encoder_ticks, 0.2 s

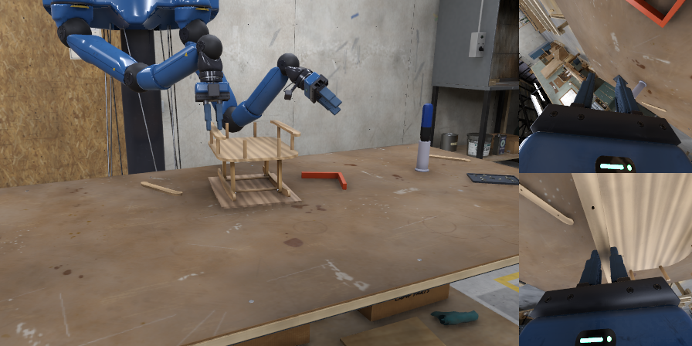R joints -41 60 53 -9 -103 39, 615 205 200, 24 0 -97, 1 100 0, 20. L joints 40 25 112 1 -81 44, 552 607 238, 63 52 -57, -76 29 -57, 38. Torso joints 568. Base. Camera 1872 25 406, -94 23 -26, 24 97 0
1579,2734,2653,1942,879,2493,20,2503,2329,3328,2056,1123,2551,38,568,0,0,2048

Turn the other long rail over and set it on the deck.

1579,2736,2652,1942,879,2493,0,2503,2329,3328,2056,1122,2551,38,568,0,0,2048
